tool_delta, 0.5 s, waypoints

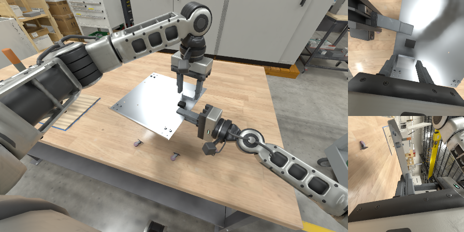R 22 320 323, -83 4 56, -8 -100 -5, 1. L 50 290 392, 0 100 0, -84 0 54, 55. Base. Head 18 46. Camera 495, 0 72 69, 100 0 0

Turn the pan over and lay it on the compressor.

R501503500498500499499 L500500466499501501500 B501500500 E500500
